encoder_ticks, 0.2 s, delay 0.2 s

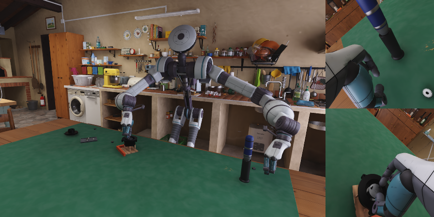R joints 67 35 -54 101 38 -66 29, 760 -75 87, 2 2 -100, 92 40 3, 11, tips 24 35 134, 26 77 136, 9 56 79. L joints 42 67 -22 66 94 -49 -39, 675 734 42, 0 0 -100, -97 26 0, 11, tips 24 -36 133, 26 -81 135, 8 -54 93. Torso joints 479. Base. Camera 1669 665 531, -86 -46 -21, -48 88 2
2807,2448,1436,3197,2476,1298,2378,11,24,35,134,26,77,136,9,56,79,2527,2813,1798,2802,3113,1487,1601,11,24,-36,133,26,-81,135,8,-54,93,479,0,0,2048

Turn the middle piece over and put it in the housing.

2809,2445,1432,3192,2471,1293,2374,0,26,50,127,29,61,128,9,55,79,2528,2813,1798,2801,3113,1486,1601,12,24,-35,134,26,-81,135,8,-54,93,479,0,0,2048
